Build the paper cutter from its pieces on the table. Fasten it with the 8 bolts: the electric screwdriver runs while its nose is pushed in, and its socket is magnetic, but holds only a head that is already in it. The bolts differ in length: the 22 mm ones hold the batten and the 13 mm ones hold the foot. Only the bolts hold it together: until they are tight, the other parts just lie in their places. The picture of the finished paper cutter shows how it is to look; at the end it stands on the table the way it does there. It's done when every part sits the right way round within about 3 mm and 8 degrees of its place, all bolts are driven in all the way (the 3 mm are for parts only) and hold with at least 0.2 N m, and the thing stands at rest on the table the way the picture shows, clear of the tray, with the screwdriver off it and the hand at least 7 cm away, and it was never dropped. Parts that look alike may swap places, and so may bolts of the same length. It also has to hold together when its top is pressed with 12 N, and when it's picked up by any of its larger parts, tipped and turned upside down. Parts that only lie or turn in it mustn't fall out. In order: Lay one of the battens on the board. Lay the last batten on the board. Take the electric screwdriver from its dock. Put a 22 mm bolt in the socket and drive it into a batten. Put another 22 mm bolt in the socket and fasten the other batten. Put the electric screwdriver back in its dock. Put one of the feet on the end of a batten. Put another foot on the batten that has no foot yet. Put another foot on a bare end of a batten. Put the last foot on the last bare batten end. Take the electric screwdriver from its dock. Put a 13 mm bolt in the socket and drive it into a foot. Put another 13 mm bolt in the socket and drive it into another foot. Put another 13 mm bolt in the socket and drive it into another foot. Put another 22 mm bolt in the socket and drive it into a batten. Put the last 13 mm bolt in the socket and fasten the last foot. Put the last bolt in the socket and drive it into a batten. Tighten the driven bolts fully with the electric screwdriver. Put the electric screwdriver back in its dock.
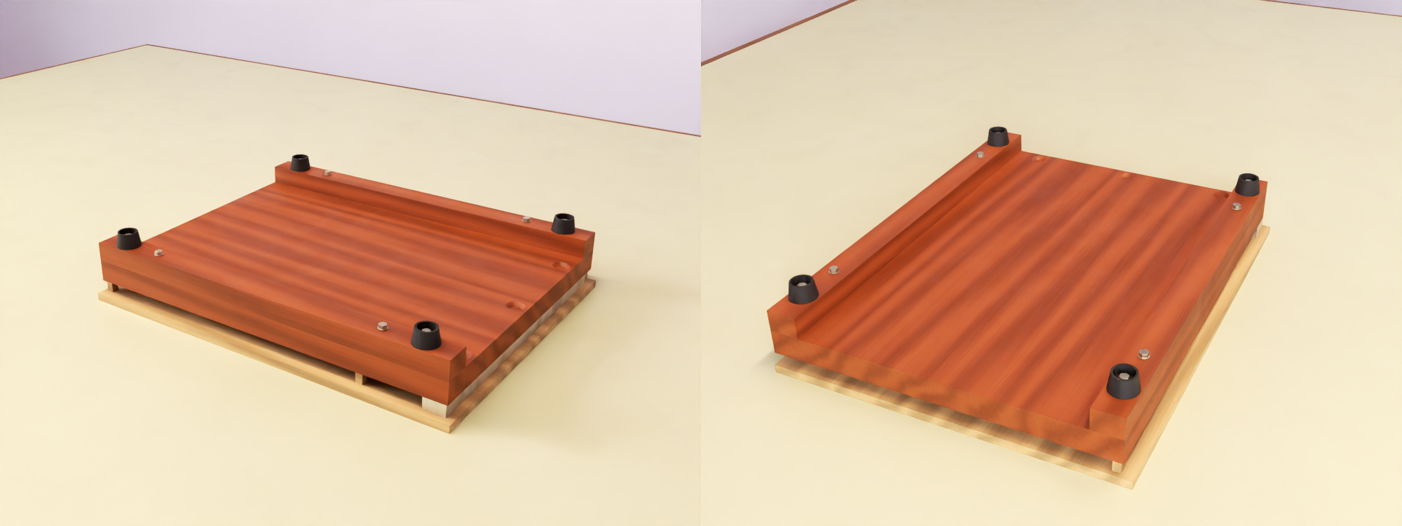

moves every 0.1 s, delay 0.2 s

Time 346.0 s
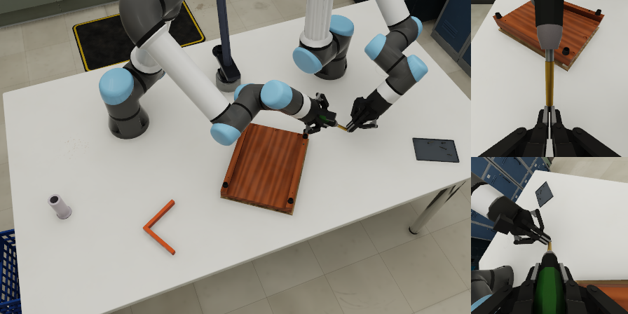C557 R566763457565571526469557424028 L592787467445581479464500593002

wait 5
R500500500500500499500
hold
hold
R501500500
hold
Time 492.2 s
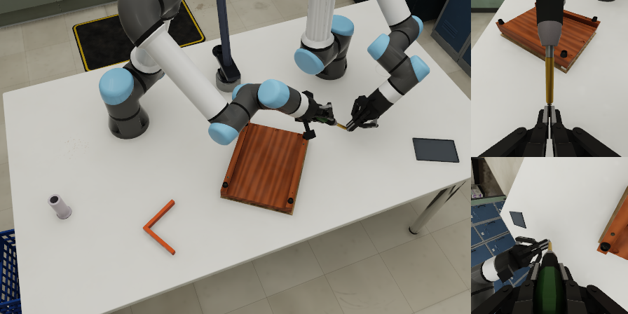C557 R565762457567570526426565517028 L592787468440577477464500593002

R501501500
R501501500498498499500
R501501500490489496500
R501500500481480493500
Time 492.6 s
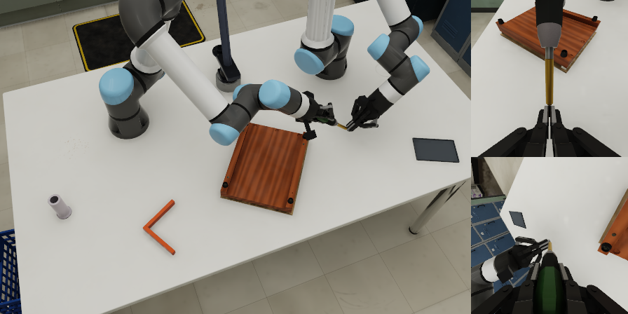C557 R566762457567570526426565517028 L592787468441577477464500593002

R500500501476475491500
R500501501474473490500
R501501500475473490500
R501501500476474491500
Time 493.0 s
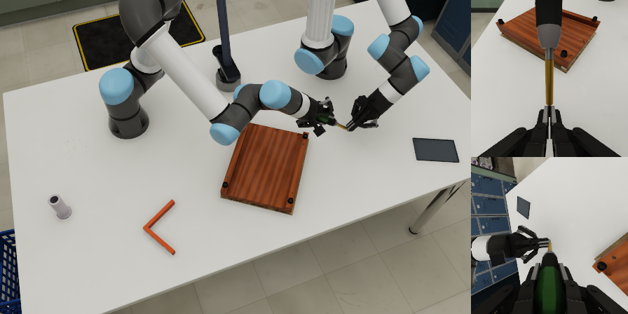C557 R566763458566570527435571474028 L592787468440577477464500593002

R500500501478477492500 L500499500
R500500500481480493500
R501501500489488496500
R501501500496496499500
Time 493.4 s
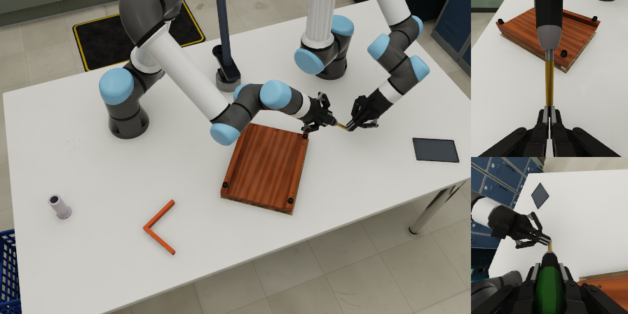C557 R566763458566570527463561430028 L592787468440577477464500593002

hold
hold
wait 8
L499499500500500501514
L499500500500500501510
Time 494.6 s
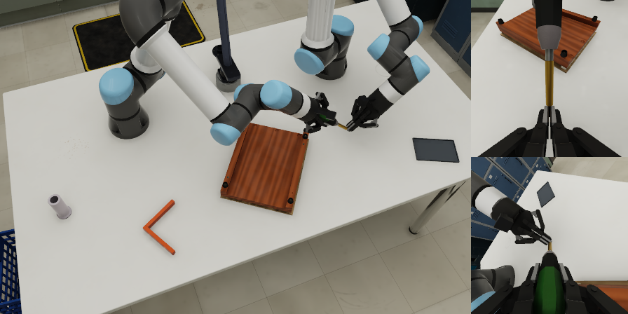C557 R566763458566571527470557424028 L592787468441577477464500593002

hold
hold
hold
hold
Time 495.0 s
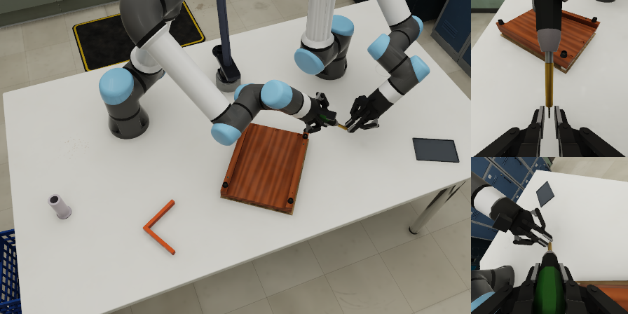C557 R566763458565571527469557424028 L592787468440577477464500593016

hold
hold
hold
hold
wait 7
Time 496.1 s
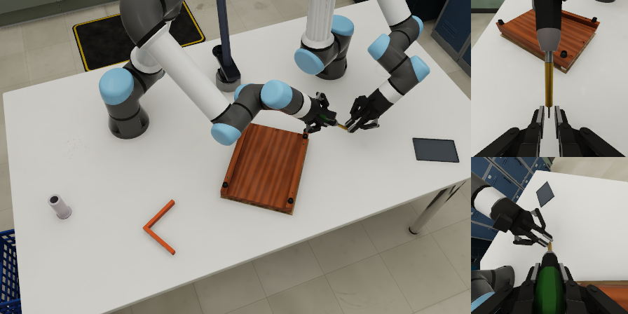C557 R566763458565571527469557424028 L592787468440577477464500593016

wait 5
R498498500 L502498500
R495494498 L505494502
R491491494 L507486503
R486487489501501502500 L505476501
R482483483501503506500 L501472499500500500540
R479480474501505510500 L496480498500501500540
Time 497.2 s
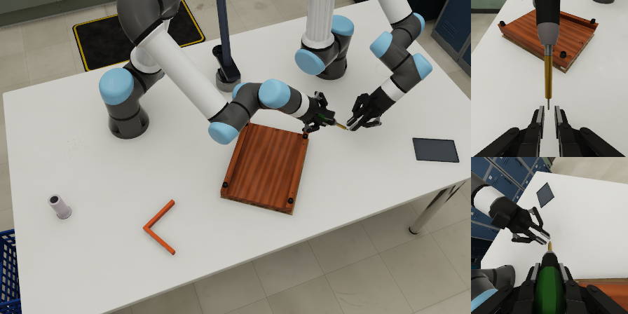C557 R564761456566571527469557424028 L594784468440576477464500593016

R479481469502508514500 L493490497500501500540
R481482466502510517500 L495496498500500500528
R483483467501511519500
R485482469500513520500
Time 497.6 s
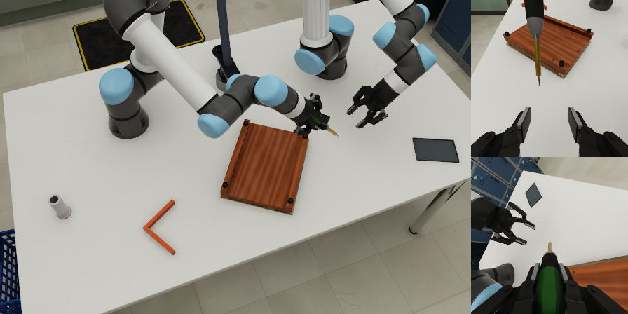C557 R556754446557579524456554429028 L593775468440577477464500593057

R488483471499514520500
R491487471498514520500
R491492469498514519500
R491495469497514518500
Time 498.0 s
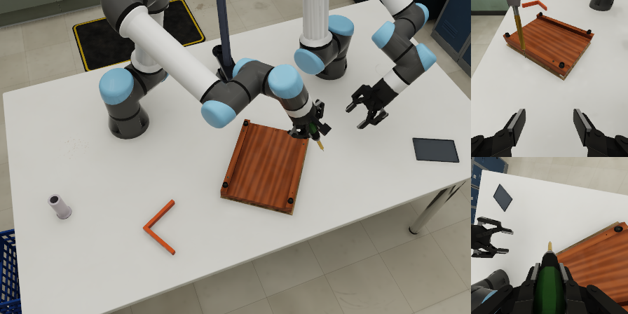C557 R549746432536592516430538440028 L592775468440577477464500593071

R489498469496514516500
R486503467496512514500
R486510468497510512500
R487517475498506508500
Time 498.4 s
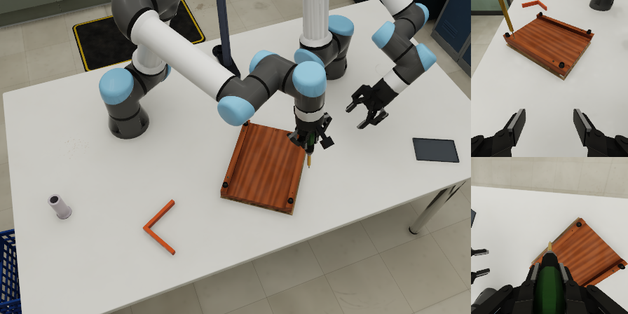C557 R545744419513599506412514456028 L593775468440577477464500593071

R489519483498503504500
R493515490
R498509497
R500503500
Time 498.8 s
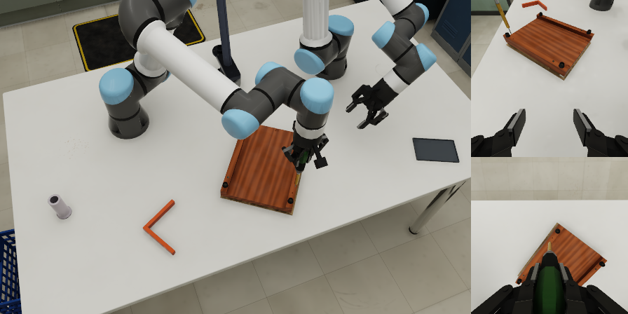C557 R539750408501600503406502465028 L593775468440577477464500593071

hold
hold
hold
hold
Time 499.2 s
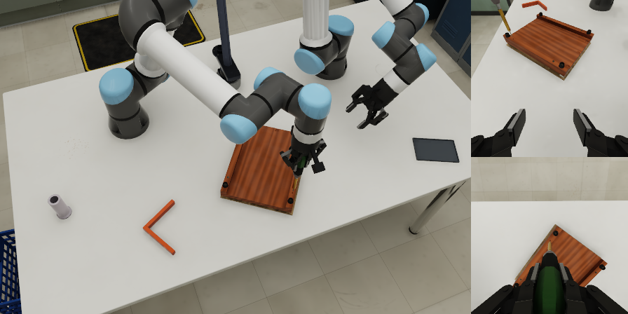C557 R539753407501600502406501465028 L593775468440577477464500593071

hold
hold
hold
hold
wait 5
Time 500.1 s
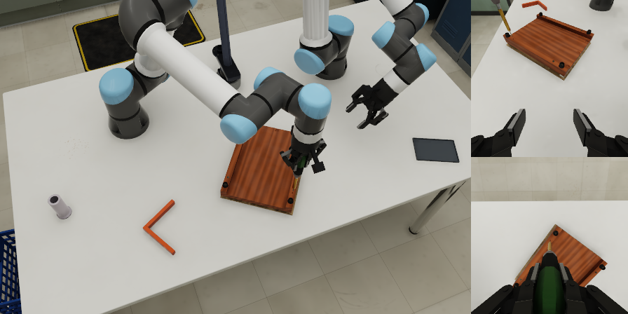C557 R539753407501600502406501465028 L593775468440577477464500593071

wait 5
R500500500
R499503499
R499505499
R500504500
R500502500
R500500500
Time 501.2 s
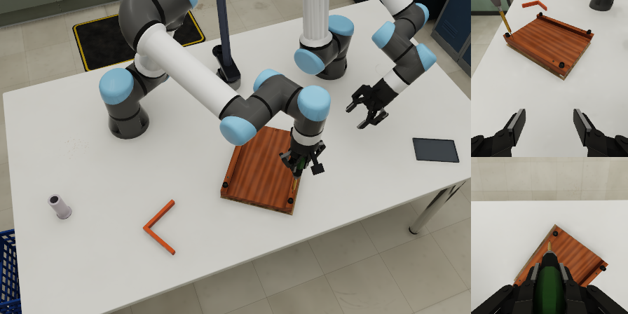C557 R538755407500600502406501465028 L593775468440577477464500593071

hold
hold
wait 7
R500500500
R500501500
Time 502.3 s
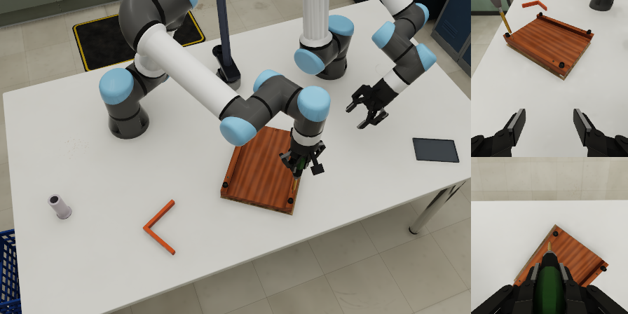C557 R538755407501600502406501465028 L593775468440577477464500593071

R500502500
R500502500
R500503500
R500503500
R500502500
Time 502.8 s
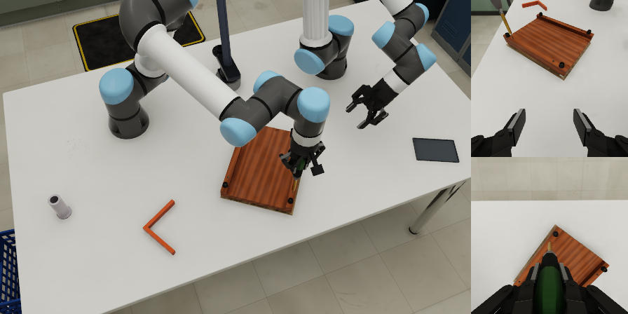C557 R538756407501600502406501465028 L593775468440577477464500593071

R500502500
R500502500
hold
R500499500
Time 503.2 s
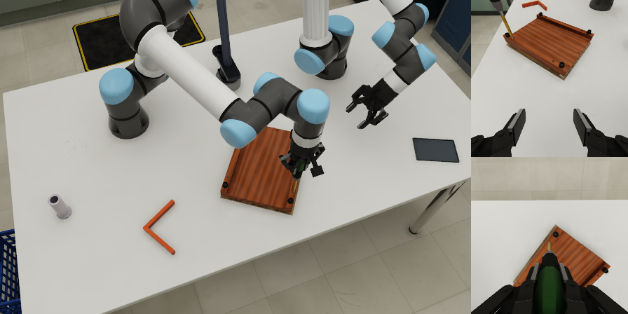C557 R538757407501600502406501465028 L593775468440577477464500593071

hold
hold
hold
hold
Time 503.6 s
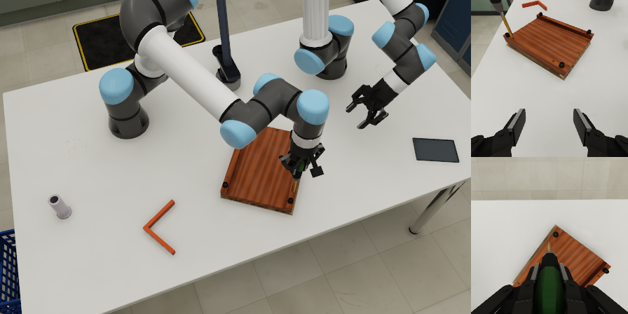C557 R538758407501600502406501465028 L593775468440577477464500593071

hold
hold
hold
hold
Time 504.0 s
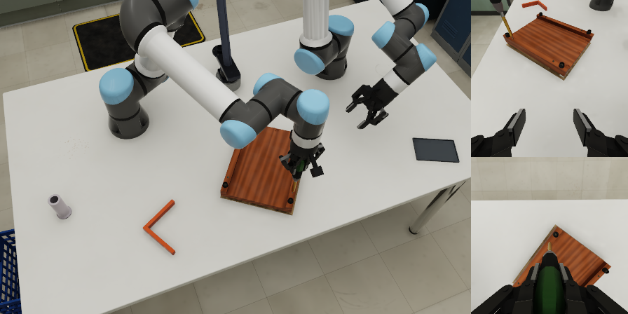C557 R538758407501600502406501465028 L593775468440577477464500593071

R500500500
R500503500
R500505500
R500506500
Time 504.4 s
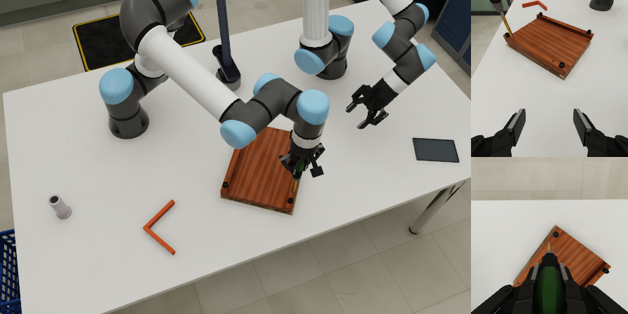C557 R538758407501600502406501465028 L593775468440577477464500593071

R500506500
R500506500
R500507500
hold
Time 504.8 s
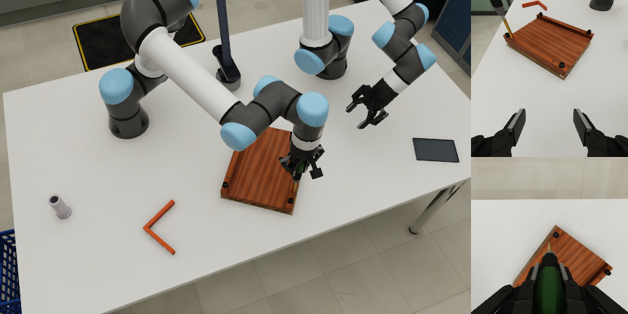C557 R538760407501600502406501465028 L593775468440577477464500593071

R499505500
R499505500
hold
hold
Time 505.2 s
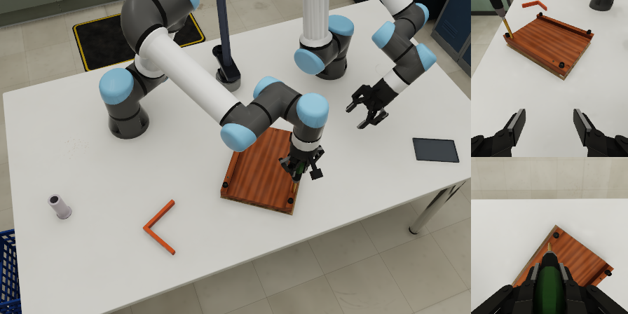C557 R538761407501600502406501465028 L593775468440577477464500593071

hold
hold
R500505500
hold
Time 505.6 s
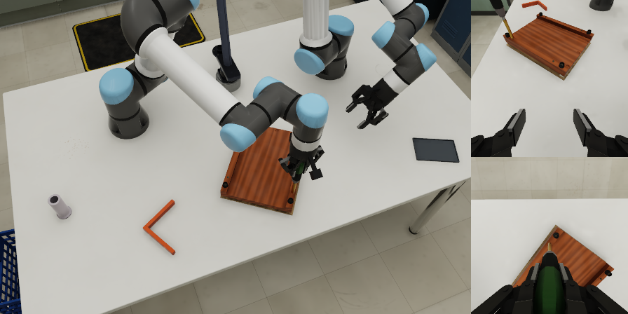C557 R538761407501600502406501465028 L593775468440577477464500593071

hold
R499506500
hold
hold
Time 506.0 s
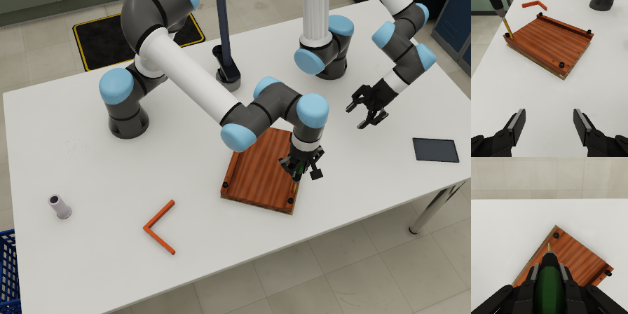C557 R539761407500600502406501465028 L593775468440577477464500593071

hold
R500506501
R500506501
hold
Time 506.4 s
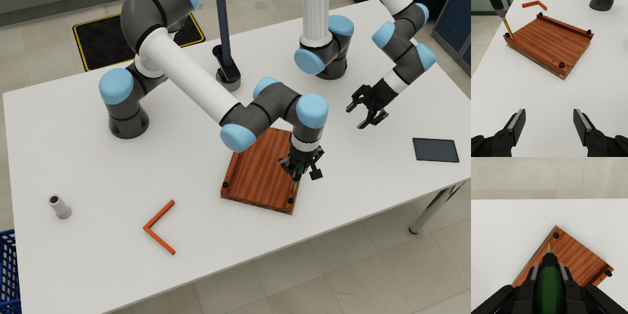C557 R538761407501600502406502465028 L593775468440577477464500593071

R499506500
hold
hold
hold
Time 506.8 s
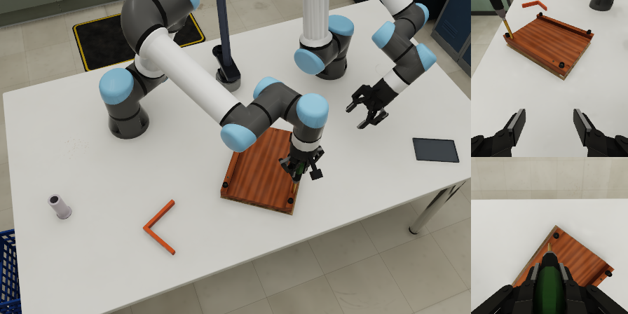C557 R538761407501600502406501465028 L593775468440577477464500593071

R500506500
hold
hold
R499506501
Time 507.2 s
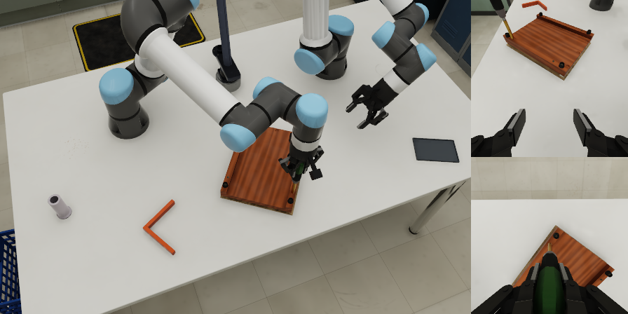C557 R538761407501600502406501465028 L593775468440577477464500593071

hold
hold
hold
R500506500
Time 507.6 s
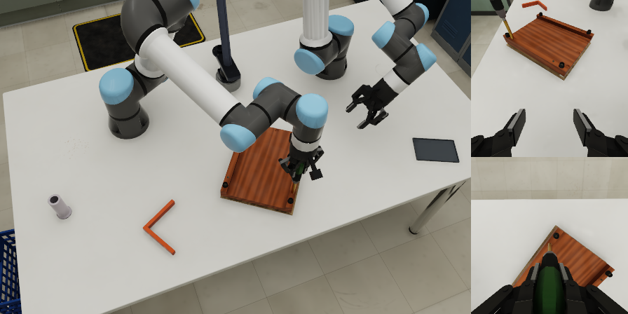C557 R538761407501600502406501465028 L593775468440577477464500593071

hold
hold
R499506501
hold
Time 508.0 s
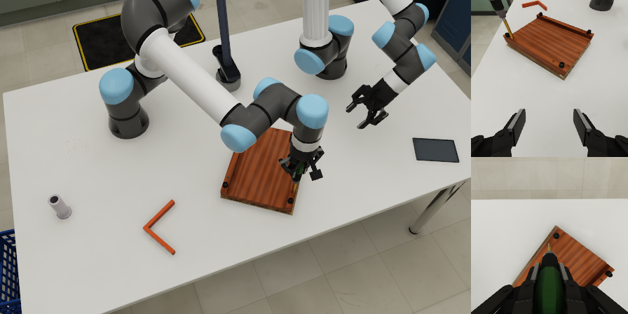C557 R539762407501600502406501465028 L593775468440577477464500593071

hold
hold
R500506500
hold
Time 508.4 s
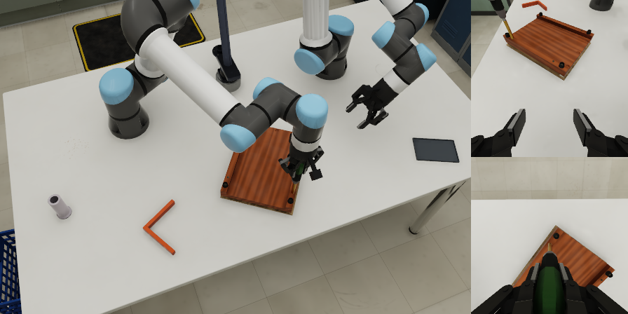C557 R538762407501600502406501465028 L593775468440577477464500593071

hold
R499506501
hold
hold
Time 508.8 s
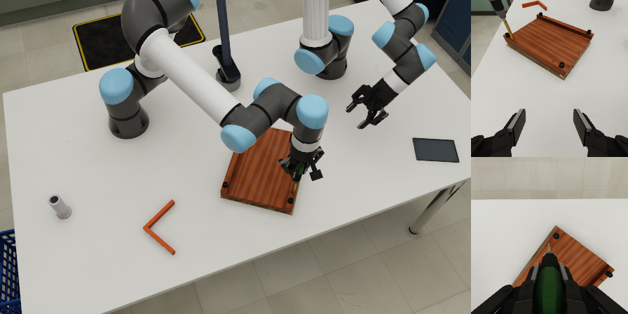C557 R539762407501600502406501465028 L593775468440577477464500593071

hold
hold
R500506500
hold
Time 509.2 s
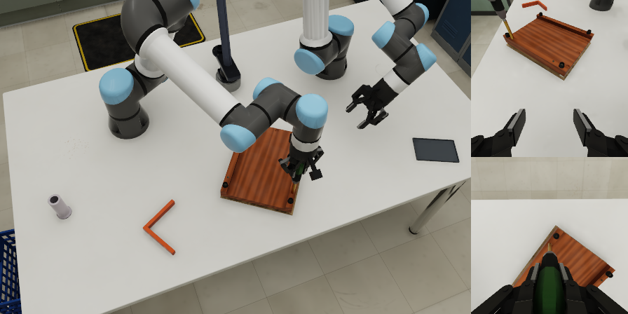C557 R538762407501600501406501465028 L593775468440577477464500593071

hold
R499506501
hold
hold
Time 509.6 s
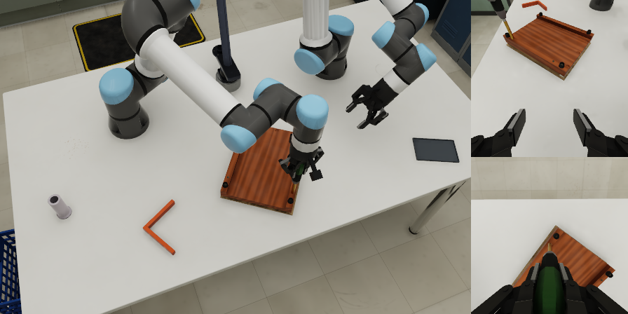C557 R539762407501600502406501465028 L593775468440577477464500593071

hold
hold
R500506501
hold
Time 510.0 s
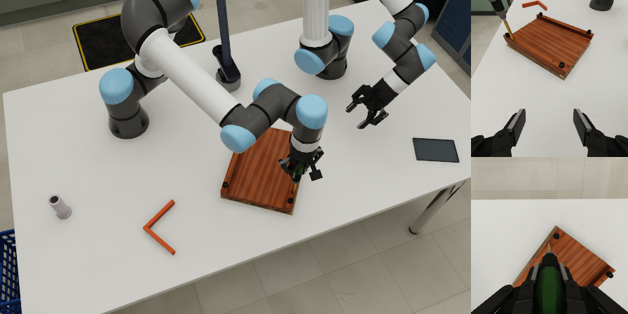C557 R538762407501600502406501465028 L593775468440577477464500593071

R499506500
hold
hold
hold
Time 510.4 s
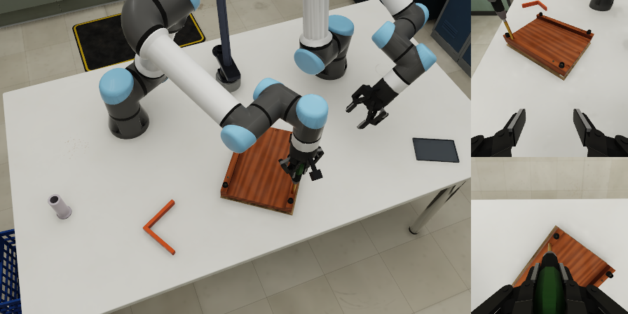C557 R539762407501600501406501465028 L593775468440577477464500593071

R500506501500501501500
hold
R500506501
hold
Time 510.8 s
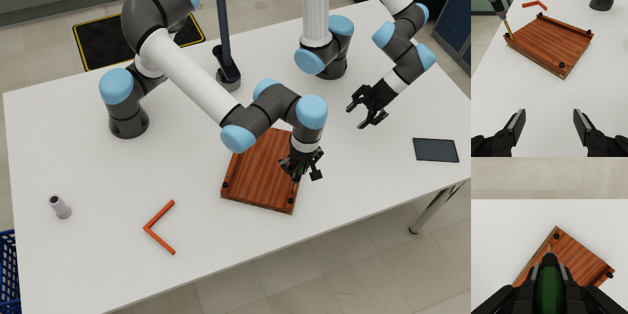C557 R539762407500600502406501465028 L593775468440577477464500593071

hold
hold
hold
hold
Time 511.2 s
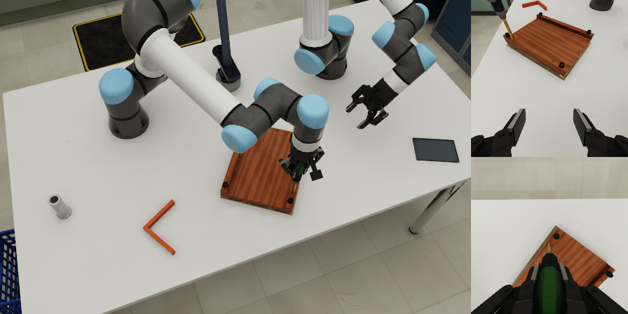C557 R539762407500600501406501465028 L593775468440577477464500593071

hold
hold
hold
hold
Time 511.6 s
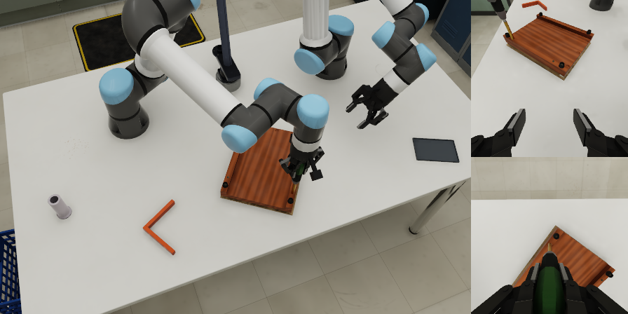C557 R539762407500600501406501465028 L593775468440577477464500593071

hold
hold
hold
hold
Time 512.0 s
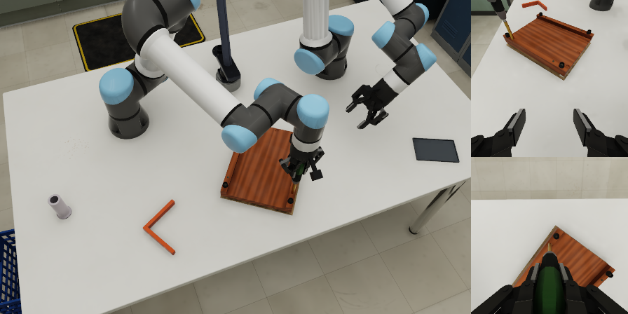C557 R539762407500600501406501465028 L593775468440577477464500593071

hold
hold
hold
hold
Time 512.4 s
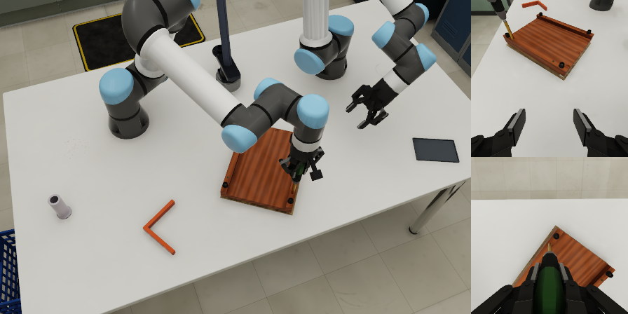C557 R539762407500600501406501465028 L593775468440577477464500593071

hold
hold
hold
hold
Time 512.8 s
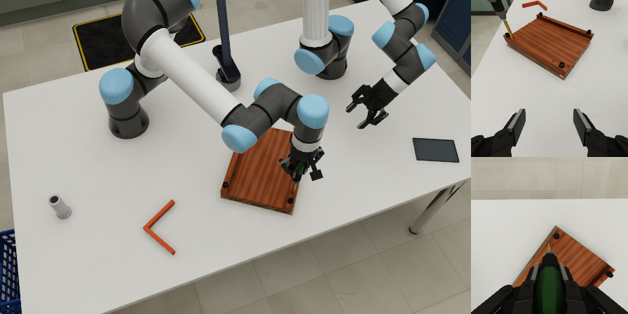C557 R539762407500600501406501465028 L593775468440577477464500593071

hold
hold
hold
hold
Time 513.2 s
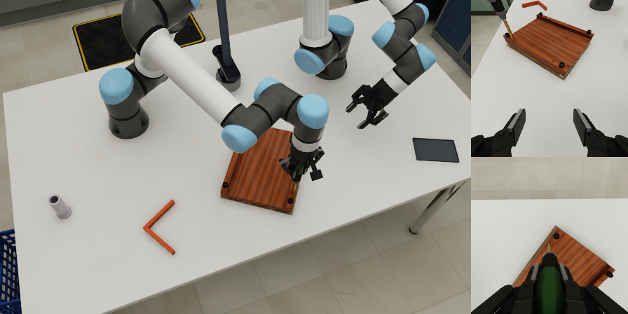C557 R539762407500600501406501465028 L593775468440577477464500593071

hold
hold
hold
hold
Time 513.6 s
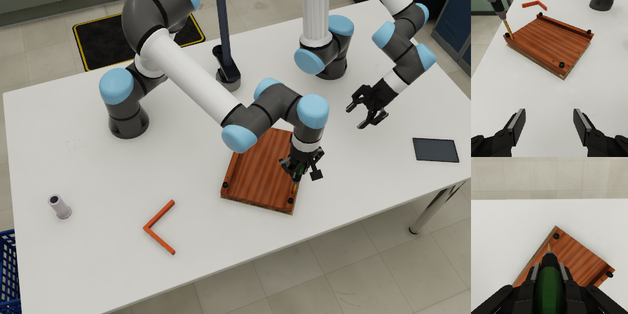C557 R539762407500600501406501465028 L593775468440577477464500593071

hold
hold
hold
hold
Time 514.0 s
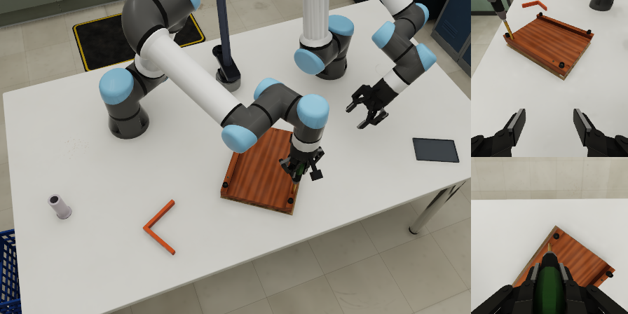C557 R539762407500600501406501465028 L593775468440577477464500593071

hold
hold
hold
R499502501
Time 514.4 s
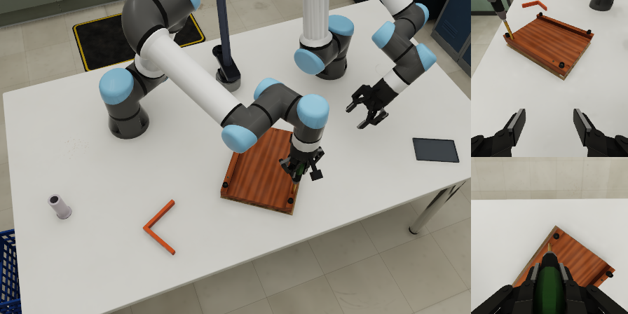C557 R539762407500600501406501465028 L593775468440577477464500593071

R499497501
R500488500
R500480498
R497472487501499500500
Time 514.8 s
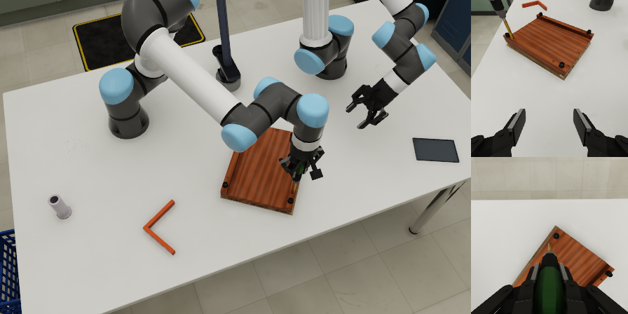C557 R539761407500600501406501465028 L593775468440577477464500593071

R494476479
R494489483
R496500490
R499504496
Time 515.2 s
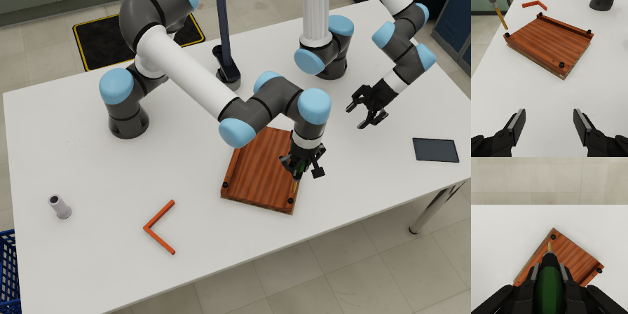C557 R537752402500600502407501464028 L593775468440577477464500593071

hold
hold
R500499500 L500500501
hold
